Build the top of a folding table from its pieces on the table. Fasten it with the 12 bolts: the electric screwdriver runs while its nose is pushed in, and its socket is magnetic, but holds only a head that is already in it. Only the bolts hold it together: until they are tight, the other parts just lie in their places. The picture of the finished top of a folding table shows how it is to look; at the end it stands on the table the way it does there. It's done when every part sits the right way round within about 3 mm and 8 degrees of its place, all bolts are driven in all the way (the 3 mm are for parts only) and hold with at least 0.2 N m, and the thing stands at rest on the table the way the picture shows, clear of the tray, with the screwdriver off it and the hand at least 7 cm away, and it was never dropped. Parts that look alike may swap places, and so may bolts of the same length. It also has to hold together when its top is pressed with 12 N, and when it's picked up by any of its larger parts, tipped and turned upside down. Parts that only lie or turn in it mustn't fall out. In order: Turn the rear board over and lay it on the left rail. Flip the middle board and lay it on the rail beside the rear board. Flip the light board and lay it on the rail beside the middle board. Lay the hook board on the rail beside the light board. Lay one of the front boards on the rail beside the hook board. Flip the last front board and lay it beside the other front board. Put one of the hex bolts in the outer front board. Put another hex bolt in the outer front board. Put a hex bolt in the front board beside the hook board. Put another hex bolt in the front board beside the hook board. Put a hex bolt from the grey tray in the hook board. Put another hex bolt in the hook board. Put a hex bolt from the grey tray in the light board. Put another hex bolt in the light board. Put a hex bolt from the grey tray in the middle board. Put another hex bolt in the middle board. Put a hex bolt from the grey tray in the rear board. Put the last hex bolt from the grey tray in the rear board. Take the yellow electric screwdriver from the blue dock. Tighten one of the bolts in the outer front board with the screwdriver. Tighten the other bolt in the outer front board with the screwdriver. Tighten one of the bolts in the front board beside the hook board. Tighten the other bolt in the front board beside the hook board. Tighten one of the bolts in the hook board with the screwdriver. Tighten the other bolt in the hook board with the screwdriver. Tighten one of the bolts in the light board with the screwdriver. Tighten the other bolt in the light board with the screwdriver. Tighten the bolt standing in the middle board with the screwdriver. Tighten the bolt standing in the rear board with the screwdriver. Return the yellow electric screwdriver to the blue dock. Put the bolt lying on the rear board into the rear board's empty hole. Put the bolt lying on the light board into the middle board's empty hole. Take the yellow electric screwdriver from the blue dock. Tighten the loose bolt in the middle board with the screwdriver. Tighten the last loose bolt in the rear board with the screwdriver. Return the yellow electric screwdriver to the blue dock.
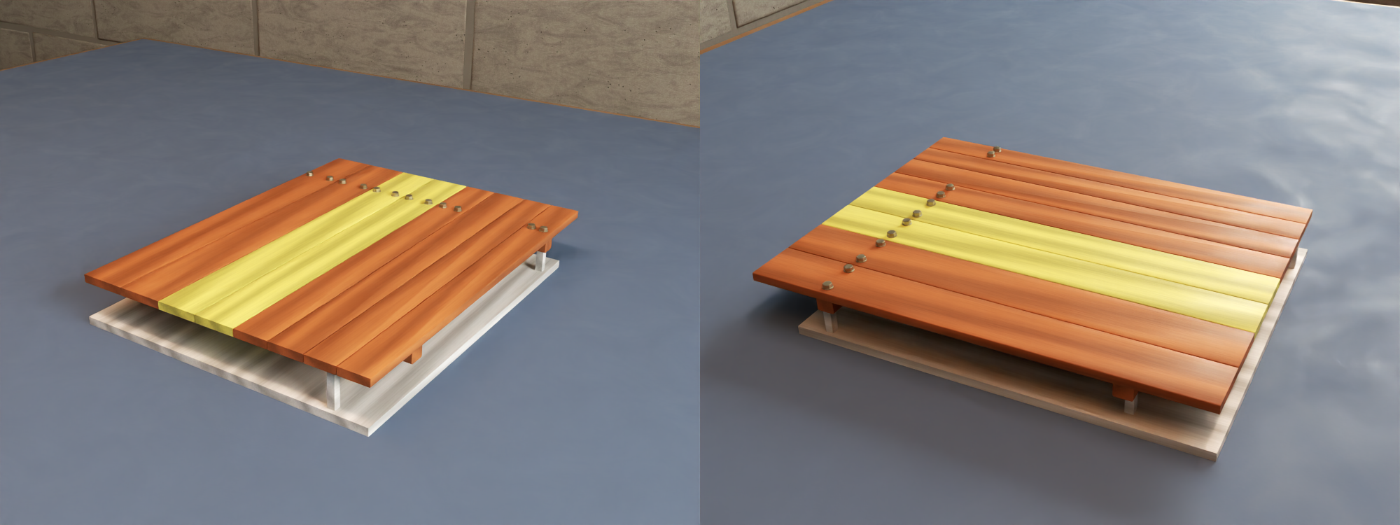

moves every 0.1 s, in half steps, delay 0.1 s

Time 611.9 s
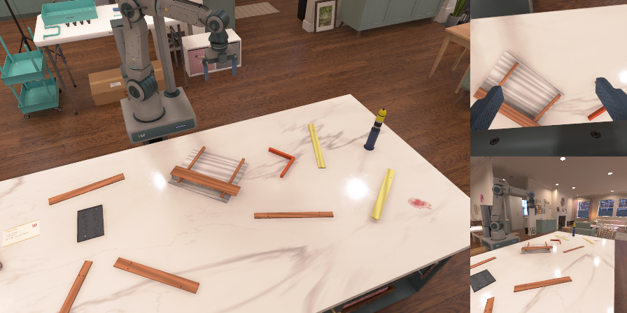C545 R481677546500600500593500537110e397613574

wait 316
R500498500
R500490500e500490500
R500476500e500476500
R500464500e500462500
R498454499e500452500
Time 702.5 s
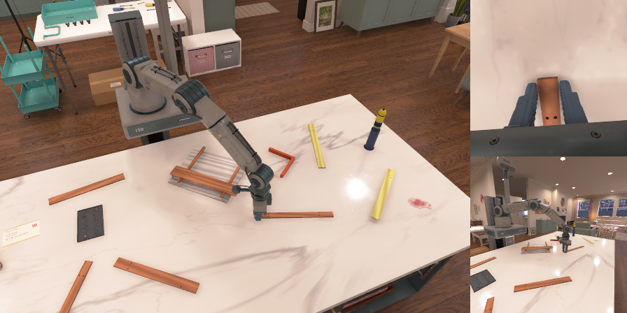C545 R518762430500600500498500600024e461652473

R500500500500500500497
hold
hold
R500500500500500500496
R500500500500500500509
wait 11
R500498500
R500486500
R500472500
R502456501
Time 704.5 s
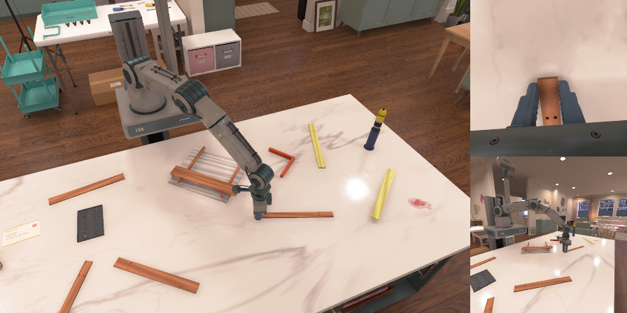C545 R518761430499600500498500600023e461651473

R502446501501498498509
R504438499
R503430497500500500500
R505418497
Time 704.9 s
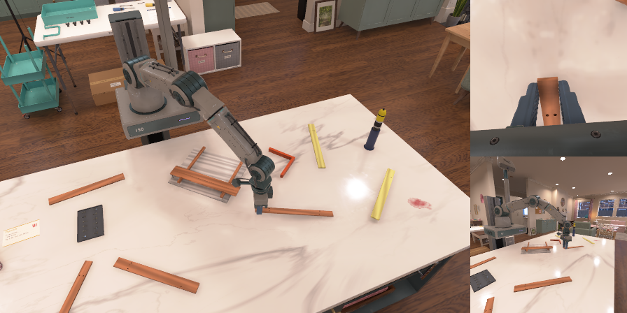C545 R518750430500600500497500600023e459643473

R504408499
R507404498
R509406498
R511410499
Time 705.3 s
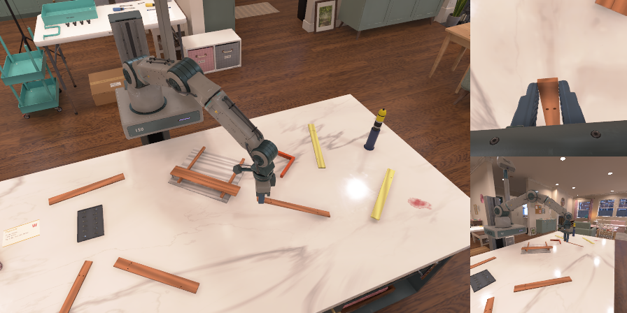C545 R519732430500600500498500600023e457633476

R512412501
R515410500
R515408500
R516406501
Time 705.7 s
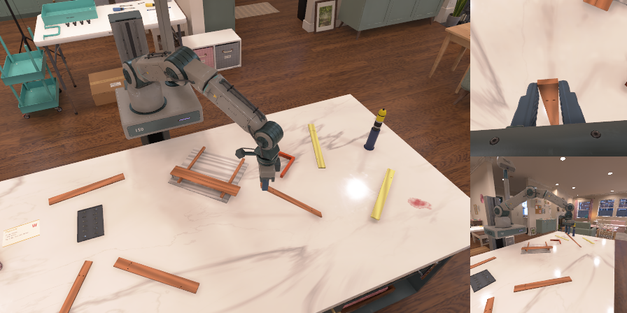C545 R522713430500600500498500600024e455625479

R516408503
R518410503
R516416503
R513434499
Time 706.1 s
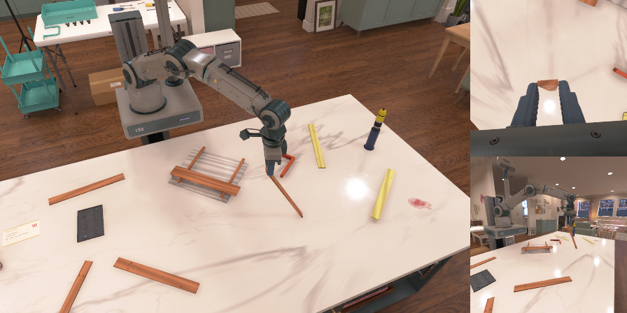C545 R525694430500600500497500600023e456622482

R508456500
R504480501
hold
hold
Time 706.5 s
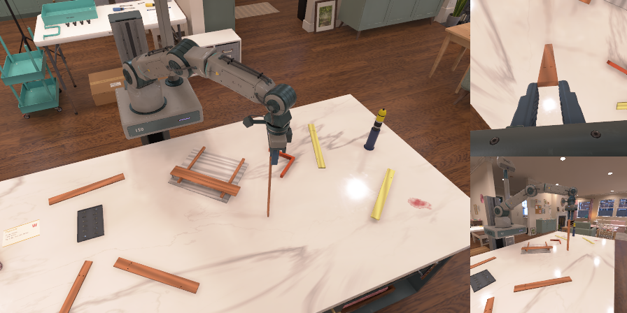C545 R527684430500600500497500600024e457622483

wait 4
R500498500
hold
hold
hold
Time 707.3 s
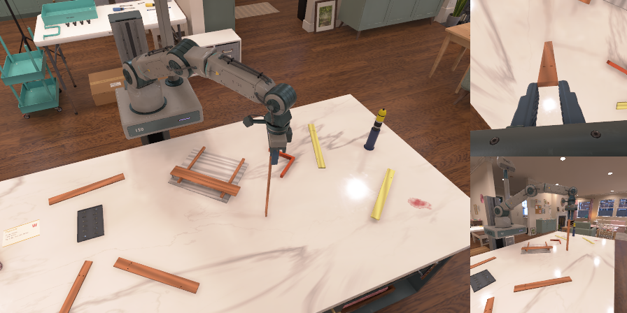C545 R527683430500600500498500600023e458622483

R492498498
R476494497499498504500
R452488494500498508500
R425482493500498515500
R405480491499496518500
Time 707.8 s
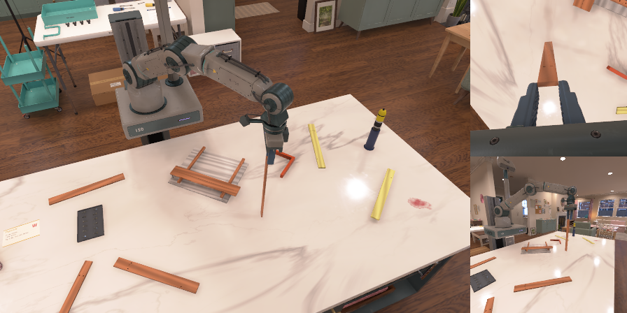C545 R523682430497600500497500600023e455618483

R396482493498496520500
R394486492500496523500
R396492491500496523500
R395496488500496523500
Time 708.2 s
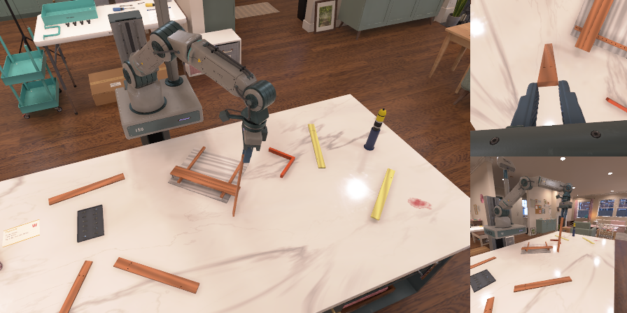C545 R502679428484599499494500600023e446608485

R395498490500496523500
R395500490498496522500
R395508490498496522500
R397518489498496520500
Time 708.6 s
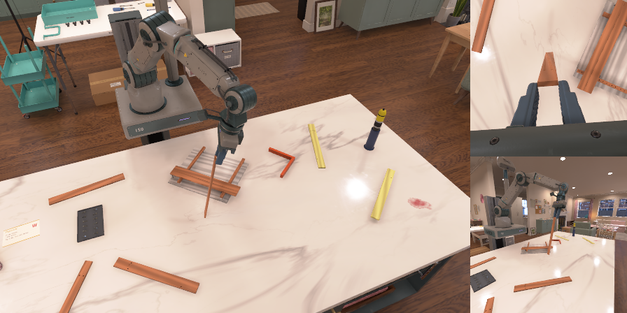C545 R480679426468595497491500600023e439601487

R399528488498496520500
R428536490499496518500
R480540496499496516500
R534540504499498512500
